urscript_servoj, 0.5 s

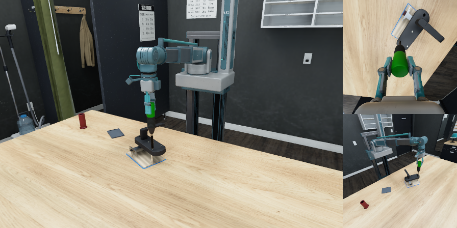R joints -11 96 167 163 0 -96 -94, 821 150 1038, 0 0 -100, -96 -26 0, 37. Torso joints 690. Base. Camera 1584 741 1378, -79 -50 -35, -53 85 -2
servoj([-0.1899, 1.6789, 0.167, 0.163, 0.0057, -1.6841, -1.6476])
rq_move(157)
set_torso([0.690])
set_base([0.000, 0.000, 0.0000])

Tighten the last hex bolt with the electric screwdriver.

servoj([-0.1904, 1.6694, 0.167, 0.163, 0.0036, -1.6764, -1.6469])
rq_move(201)
